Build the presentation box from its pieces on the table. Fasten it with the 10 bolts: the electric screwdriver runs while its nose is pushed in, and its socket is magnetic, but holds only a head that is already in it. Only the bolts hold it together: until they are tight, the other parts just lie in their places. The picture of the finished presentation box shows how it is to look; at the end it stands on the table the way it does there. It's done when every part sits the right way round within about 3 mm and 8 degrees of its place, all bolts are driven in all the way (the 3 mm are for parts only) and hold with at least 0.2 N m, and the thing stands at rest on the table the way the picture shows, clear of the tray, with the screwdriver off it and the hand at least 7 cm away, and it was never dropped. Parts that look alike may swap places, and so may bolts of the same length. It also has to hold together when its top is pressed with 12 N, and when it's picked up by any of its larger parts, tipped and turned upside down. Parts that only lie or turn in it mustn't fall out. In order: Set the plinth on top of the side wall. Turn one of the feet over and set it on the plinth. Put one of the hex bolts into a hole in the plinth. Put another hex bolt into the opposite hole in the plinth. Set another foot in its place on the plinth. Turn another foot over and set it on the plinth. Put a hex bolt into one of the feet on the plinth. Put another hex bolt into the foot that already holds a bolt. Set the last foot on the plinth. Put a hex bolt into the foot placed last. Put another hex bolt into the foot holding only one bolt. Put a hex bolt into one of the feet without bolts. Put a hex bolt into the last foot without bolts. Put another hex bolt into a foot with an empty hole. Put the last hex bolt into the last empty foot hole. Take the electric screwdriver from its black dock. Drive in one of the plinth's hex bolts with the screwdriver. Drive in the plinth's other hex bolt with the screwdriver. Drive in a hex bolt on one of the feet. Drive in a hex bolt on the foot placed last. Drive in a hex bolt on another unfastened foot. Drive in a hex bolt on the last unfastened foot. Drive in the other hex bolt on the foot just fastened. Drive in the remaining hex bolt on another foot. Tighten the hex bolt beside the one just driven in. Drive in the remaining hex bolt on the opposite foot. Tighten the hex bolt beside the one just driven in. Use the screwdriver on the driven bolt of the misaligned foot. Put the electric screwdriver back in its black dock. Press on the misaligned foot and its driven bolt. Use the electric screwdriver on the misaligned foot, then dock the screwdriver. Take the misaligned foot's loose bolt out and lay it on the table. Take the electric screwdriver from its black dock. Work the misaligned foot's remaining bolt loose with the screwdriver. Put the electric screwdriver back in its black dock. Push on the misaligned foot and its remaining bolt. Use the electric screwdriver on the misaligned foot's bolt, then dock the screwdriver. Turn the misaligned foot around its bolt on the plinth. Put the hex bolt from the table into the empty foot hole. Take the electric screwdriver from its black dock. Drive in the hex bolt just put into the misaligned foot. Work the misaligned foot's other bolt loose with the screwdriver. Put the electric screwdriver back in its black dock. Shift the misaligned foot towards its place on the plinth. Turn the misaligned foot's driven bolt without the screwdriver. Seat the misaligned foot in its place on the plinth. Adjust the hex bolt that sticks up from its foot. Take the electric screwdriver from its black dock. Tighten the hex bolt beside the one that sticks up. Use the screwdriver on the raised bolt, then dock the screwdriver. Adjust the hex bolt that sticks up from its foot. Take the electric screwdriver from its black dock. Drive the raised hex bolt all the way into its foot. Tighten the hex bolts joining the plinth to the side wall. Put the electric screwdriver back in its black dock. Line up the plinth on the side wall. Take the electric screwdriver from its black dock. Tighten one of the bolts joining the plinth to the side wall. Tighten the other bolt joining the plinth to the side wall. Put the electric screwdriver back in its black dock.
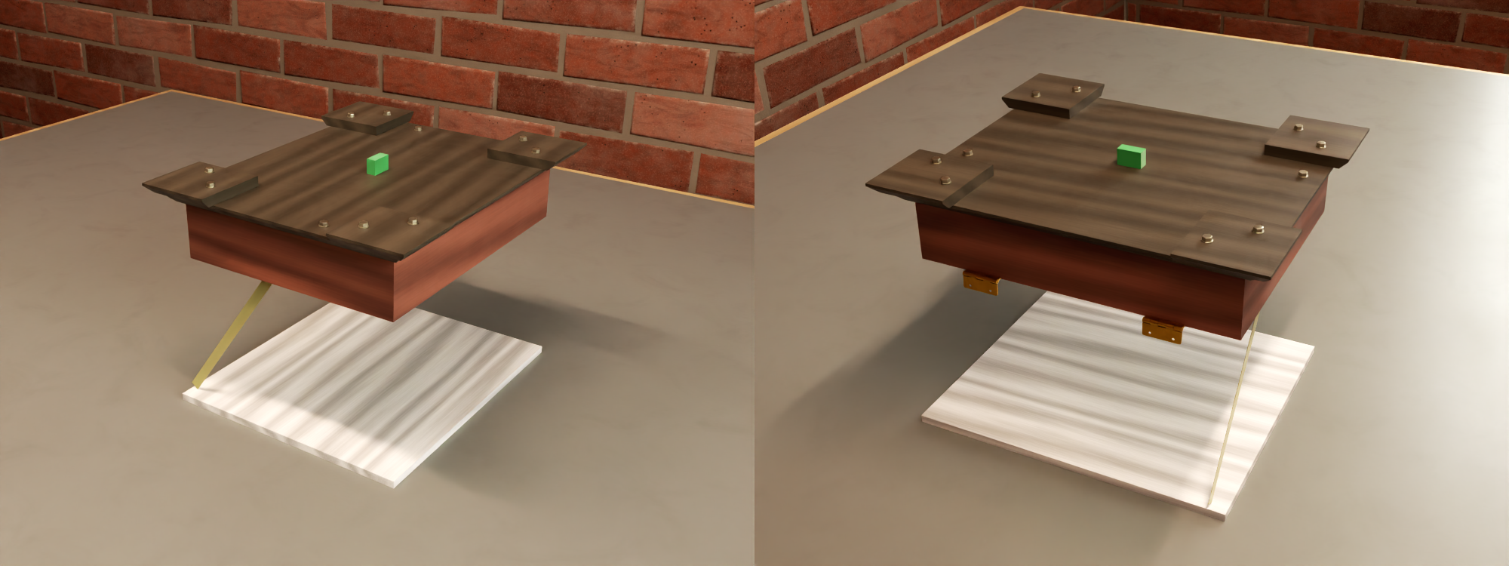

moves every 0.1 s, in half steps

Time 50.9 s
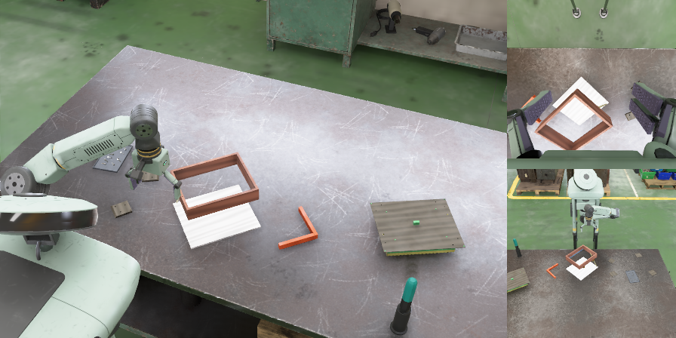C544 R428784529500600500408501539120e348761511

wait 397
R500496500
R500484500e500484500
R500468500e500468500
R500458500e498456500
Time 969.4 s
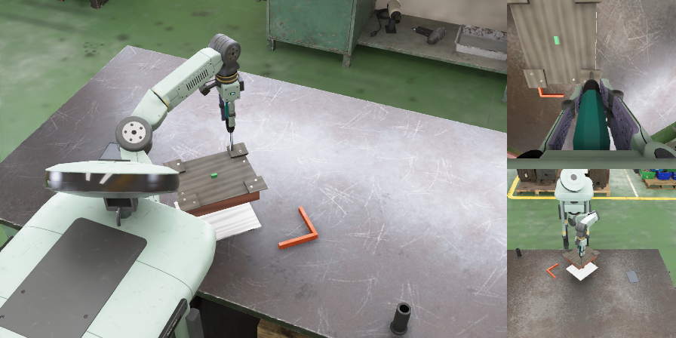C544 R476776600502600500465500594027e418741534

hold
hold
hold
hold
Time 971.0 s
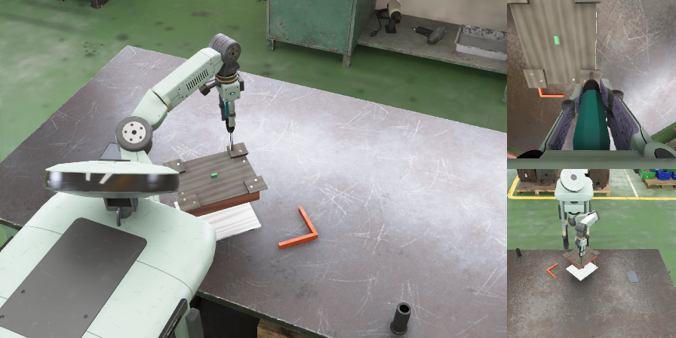C544 R476776600502600500465500594027e418741534

hold
hold
hold
hold
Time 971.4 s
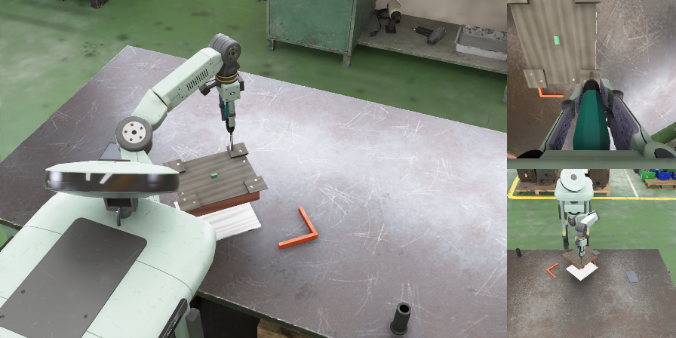C544 R476776600502600500465500594027e418741534

hold
hold
hold
hold
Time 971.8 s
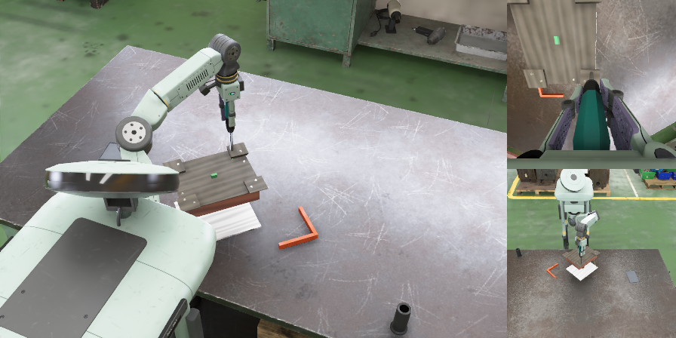C544 R476776600502600500465500594027e418741534

hold
hold
hold
hold
hold
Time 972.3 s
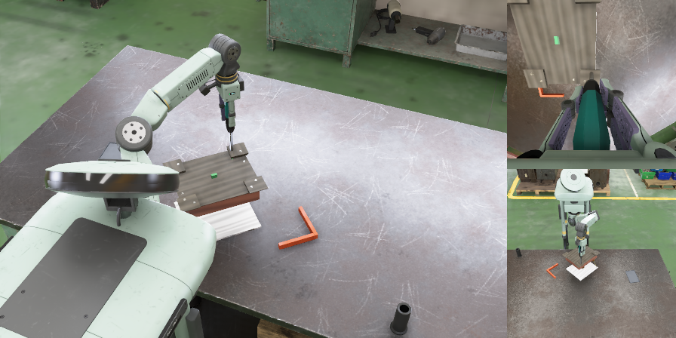C544 R476776600502600500465500594027e418741534

hold
hold
hold
hold
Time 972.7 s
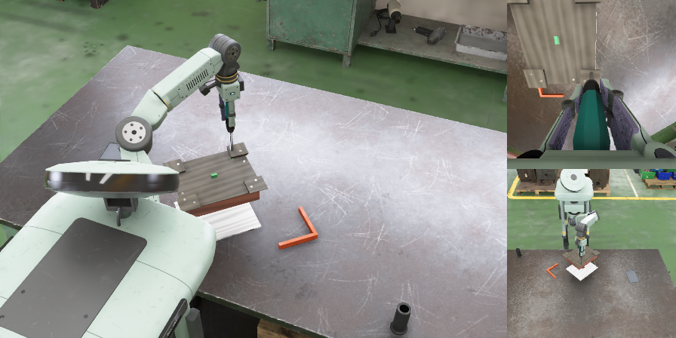C544 R476776600502600500465500594027e418741534

hold
hold
hold
hold
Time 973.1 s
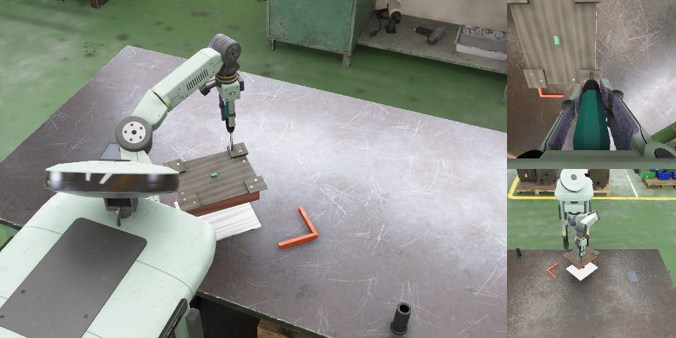C544 R476776600502600500465500594027e418741534

hold
hold
hold
hold
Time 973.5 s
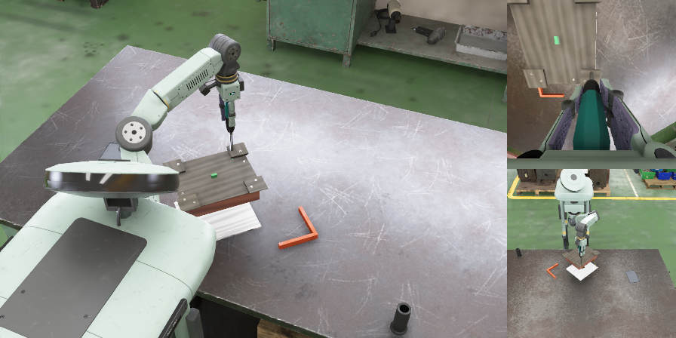C544 R476776600502600500465500594027e418741534

hold
hold
hold
R502496500
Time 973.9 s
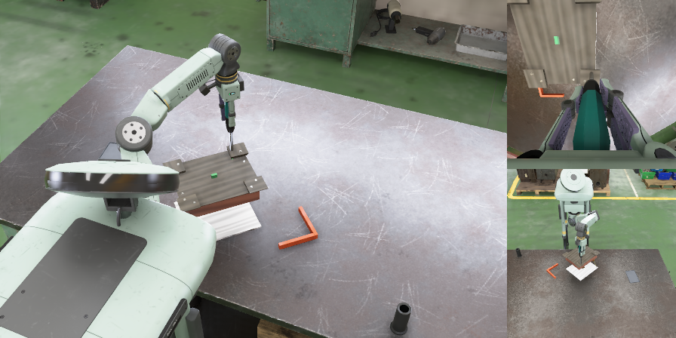C544 R476776600502600500465500594027e418741534

R502492500
R500490500
R500486500
hold
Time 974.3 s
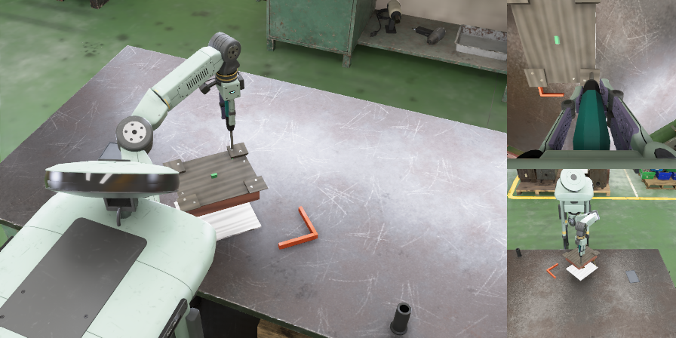C544 R476774600502600501465500594027e418740534

hold
hold
hold
hold
R500498500
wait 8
R502496498500502502500
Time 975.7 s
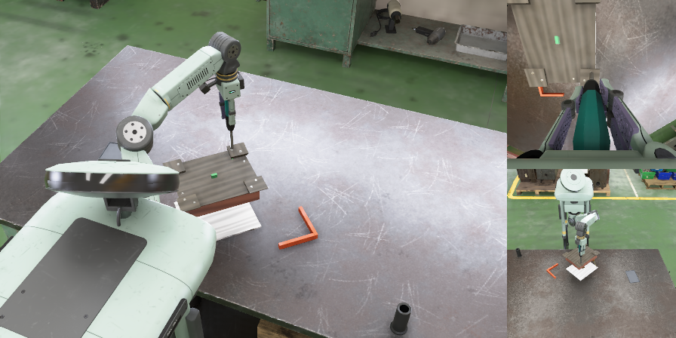C544 R476774600502600501465500594027e419740534

R505492493500508502500
R517488481500526500500
R534488462498546500500
R551490445498560500500e502510510
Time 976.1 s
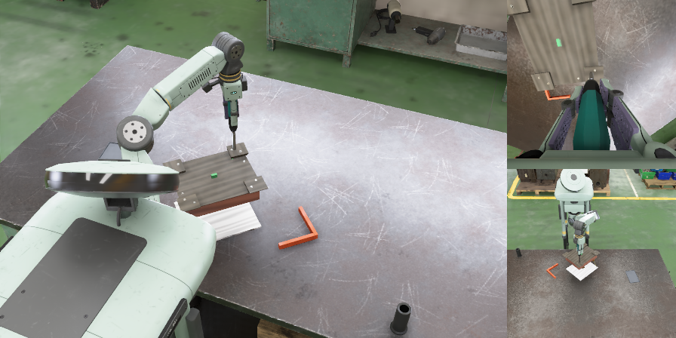C544 R480773596501600500482500598027e419739534

R567492430498564500500e503520516
R572496421498560500500
R572498421498552500500
R575500418498546500500
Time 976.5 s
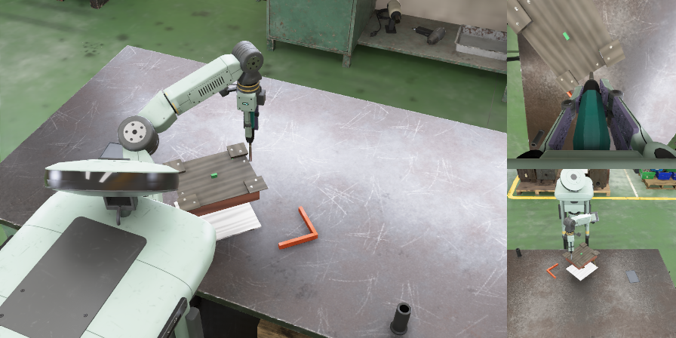C544 R494772580501600499524500597027e421741536

R574502420498540498500
R575504418500536498500
R574502420500532498500
R575504418498532500500
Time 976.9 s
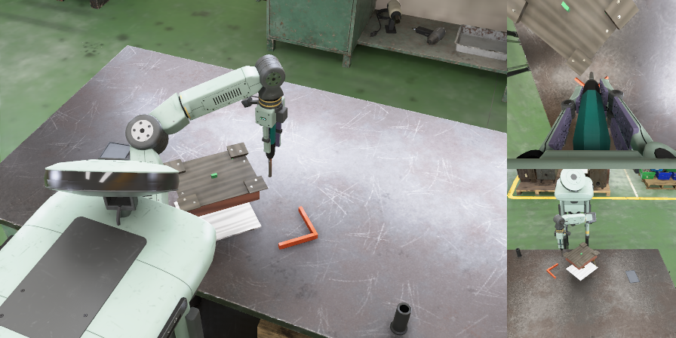C544 R509773563501600499549500587027e427740537

R574508420498532500500e550506508
R572516423498532500500
R572522423500530498500
R572528423500528498500e557524515
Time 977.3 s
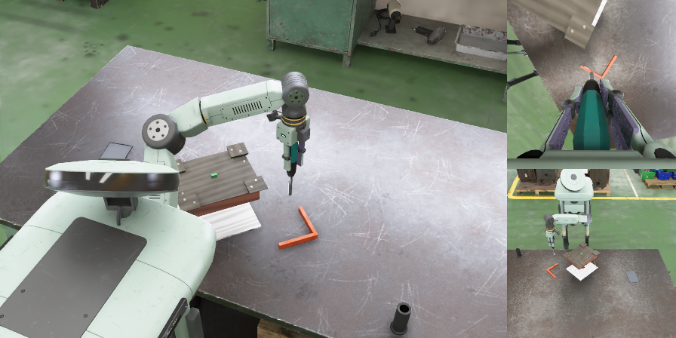C544 R524776547500600498568501574027e438741538

R570532423500528498500e566538519
R572534423498528500500
R570532425498528500500
R570528423500528498500
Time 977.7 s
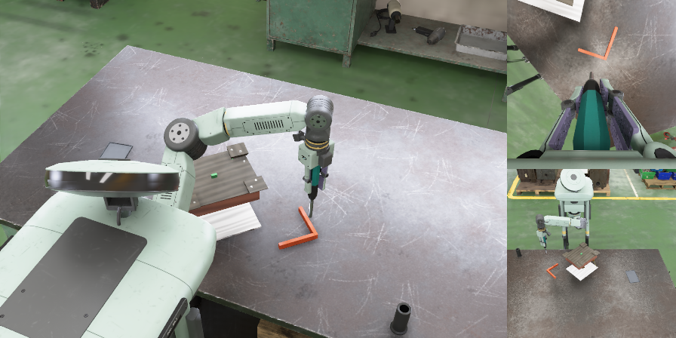C544 R539783531499600498581502559027e452747540

R570522423500530498500
R572516421500530498500
R572512421500530500500e583514478
R570512423500530500500
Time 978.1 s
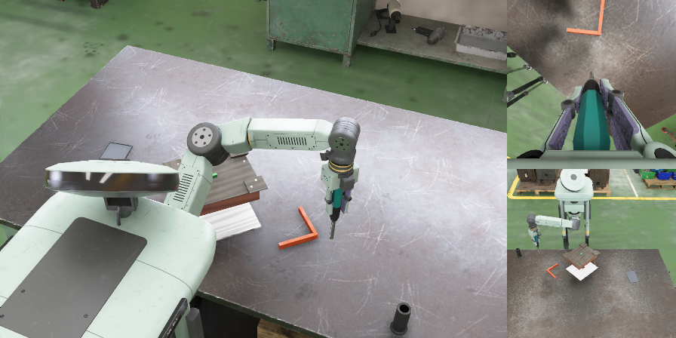C544 R553787515499600498591502540027e468749536

R574512420498532498500
R576514420498534498500
R575514418500536498500
R575514418500536498500
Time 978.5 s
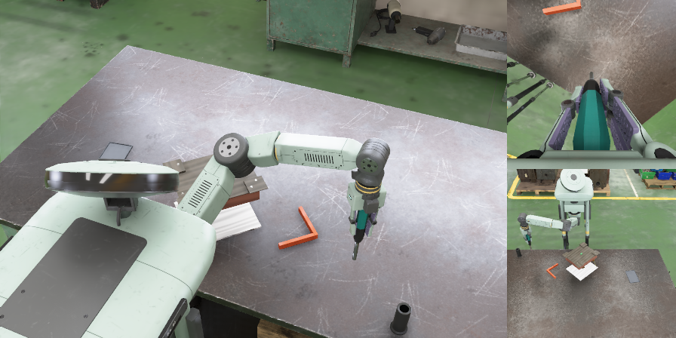C544 R568791498498600497598502517027e486752527

R575512418500538498500
R572512421500542498500
R572510421500550498500
R570510423500558498500
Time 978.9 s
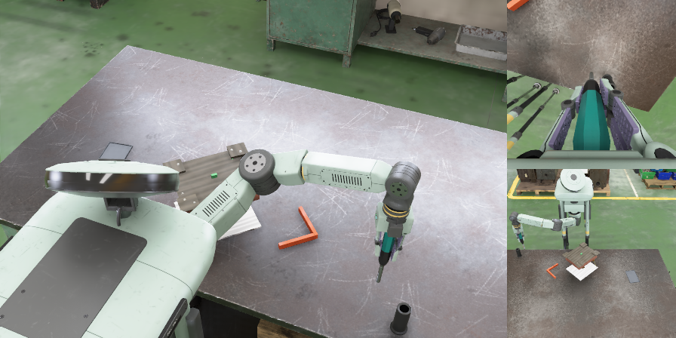C544 R583793481498600497599502487027e502755514

R567510428499564496500
R553508442499566496500
R541506456501568496500
R528502473501554496500
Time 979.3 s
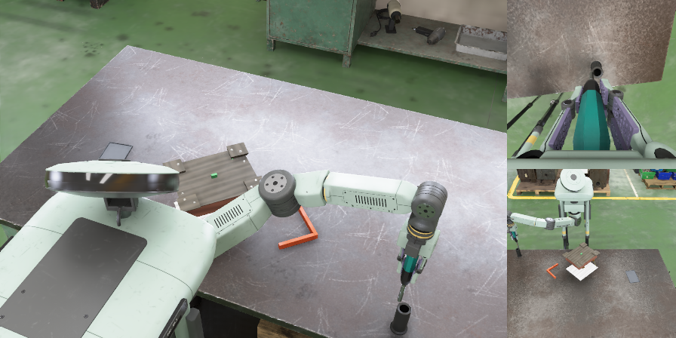C544 R594796469498600498583501444027e513758499

R517502483501540496500
R509500490502522498500
hold
R500498500500502500500
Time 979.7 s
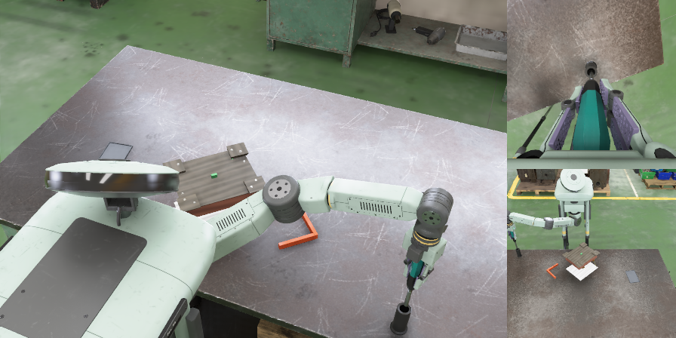C544 R597796466499600499570500429027e515759496

hold
R500498500
hold
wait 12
R500500500
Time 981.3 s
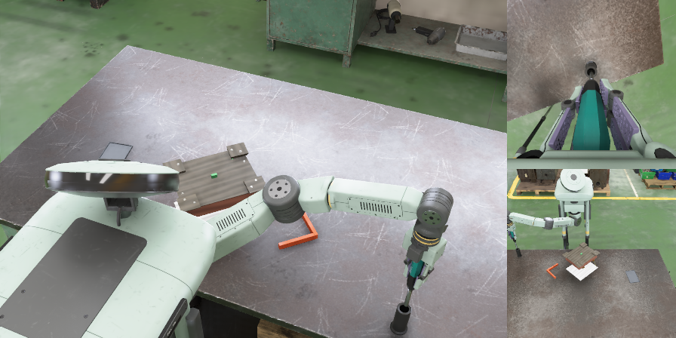C544 R597796466499600499570500429027e515759496

R500504500
R498510500
R498518502
R498526502
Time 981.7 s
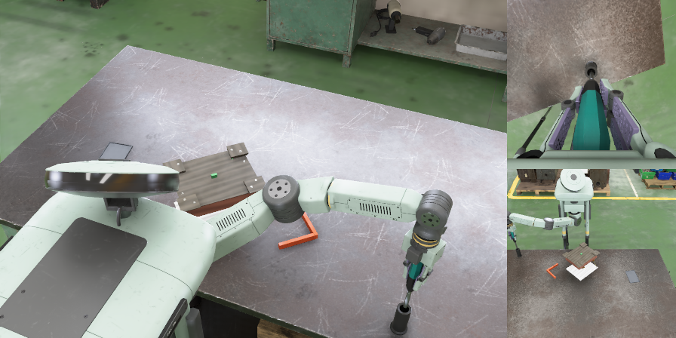C544 R597798466499600499570500429027e515760497

R500536500498500502500
R500544500
R500550500
R498550500
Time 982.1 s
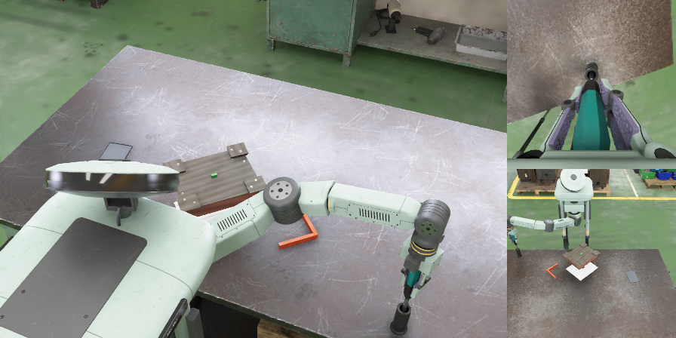C544 R597807466498600498570500429027e515764500

R498548498
R500544500
R500538500
R500528500
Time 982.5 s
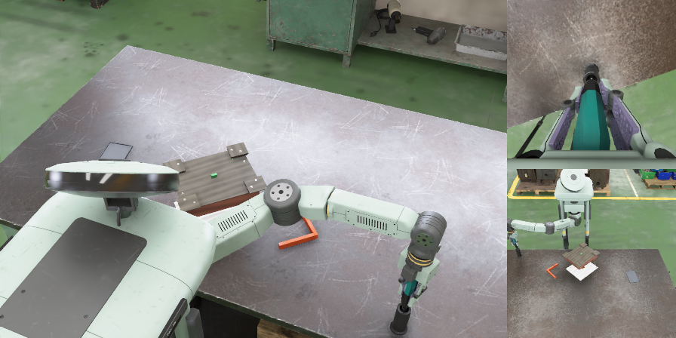C544 R597817466498600498570500429027e515768502

R500516500
R500506500
R500502500
hold
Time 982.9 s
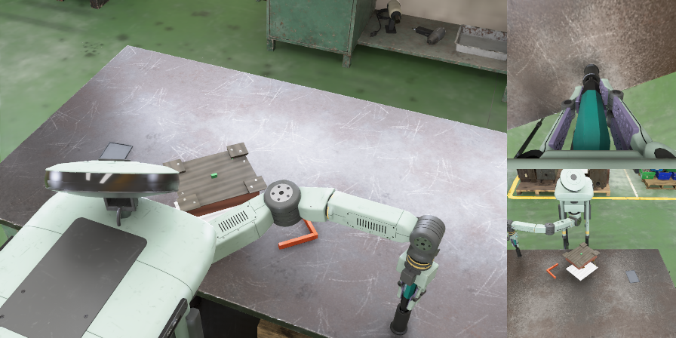C544 R597820466498600498570500429027e515770503

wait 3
R500502500
R500506500
R500508500
R500506500
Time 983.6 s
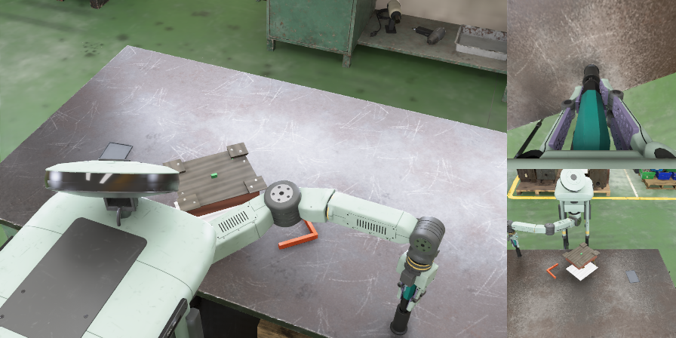C544 R597821466498600498570500429027e515770503

R500506500
R500508500
R498508500
R498506500
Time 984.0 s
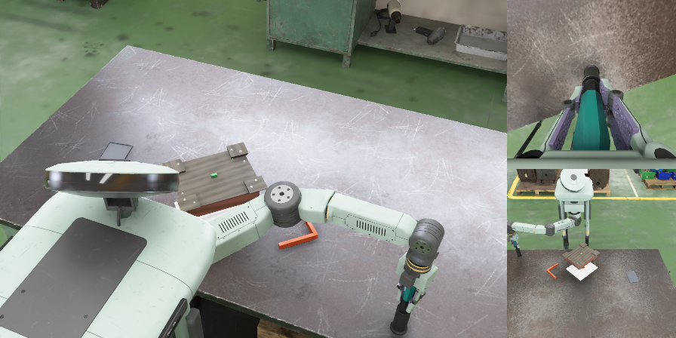C544 R597823466498600498570500429027e515771504

hold
R500498500
hold
hold
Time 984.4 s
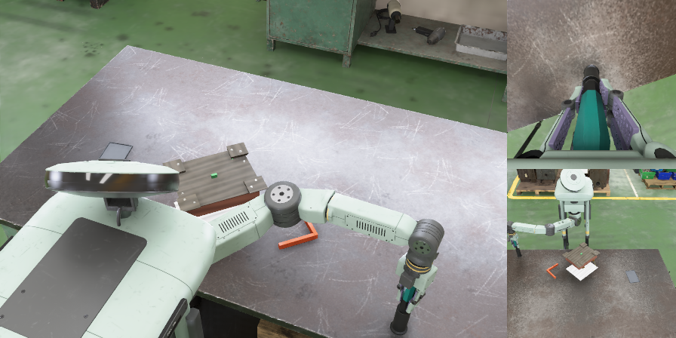C544 R597823466498600498570500429027e515771503

hold
hold
hold
R498500500500500500517
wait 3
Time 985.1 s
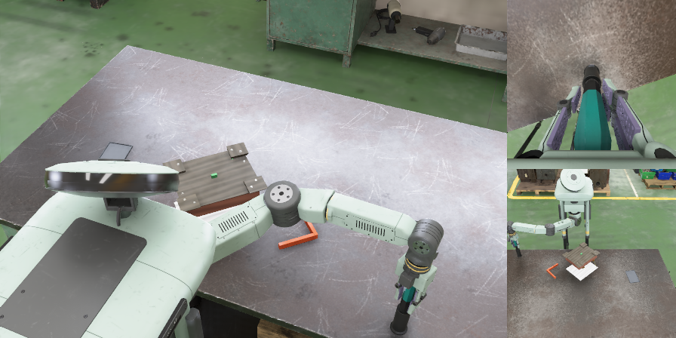C544 R596823466498600498570500429041e515771504

hold
hold
R500498500
R500490500
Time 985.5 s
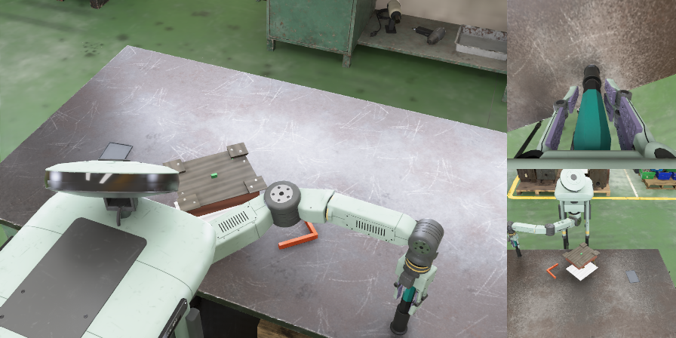C544 R596823466498600498570500429044e515771504

R500480500
R500466500
R500452500
R500440500
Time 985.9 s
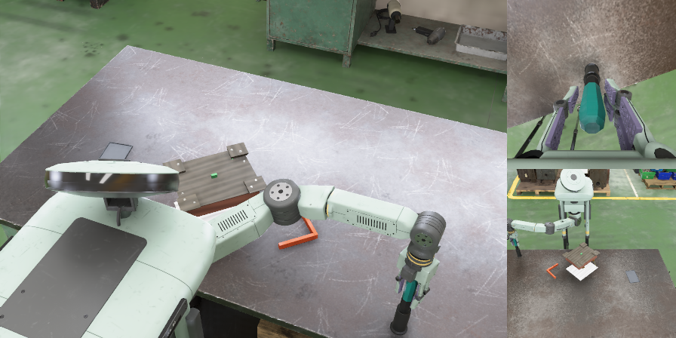C544 R596816466498600498570500429044e515768503

R500432500
R498430500
R500432500
R500440500
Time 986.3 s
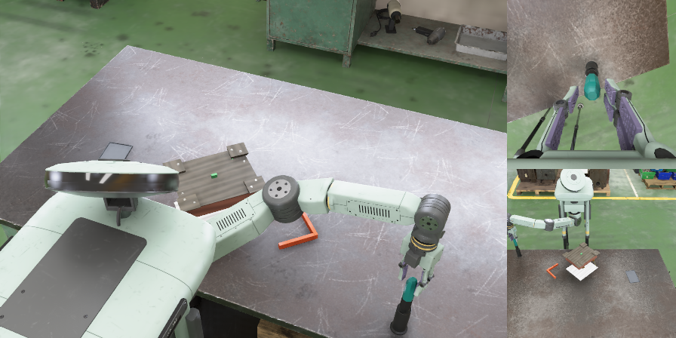C544 R596800466498600498570500429044e515761499

R500448498
R500462500
R500476500
hold
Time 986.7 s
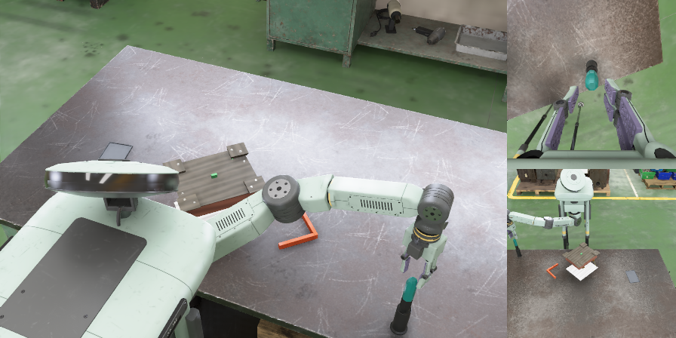C544 R596793466498600498570500429044e515758495

hold
R500500500
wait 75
R500500500500500500495
R495500507500498500500
R486500515500492500500
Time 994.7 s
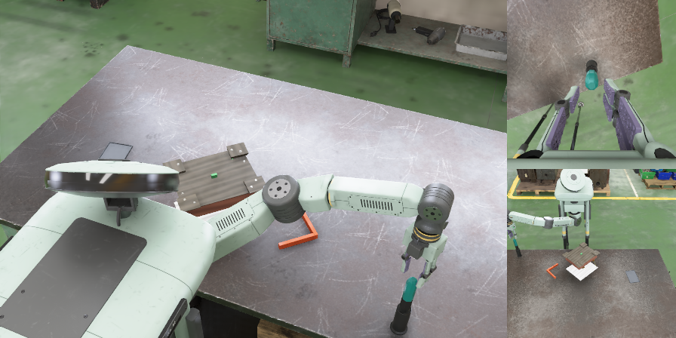C544 R596793466498600498571500429038e515757496

R471500531500482500500
R457500546500474500500
R444500564498464500500
R435500572498458500500
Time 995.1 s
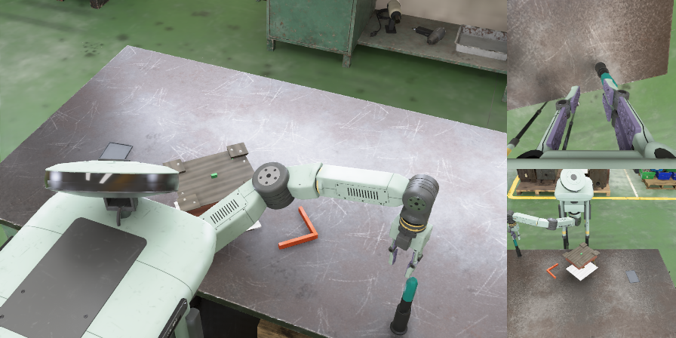C544 R590793473499600498580500439039e507756508

R427500582498454500500
R424498580496454501500
R426500580496454503500
R428500579496454503500
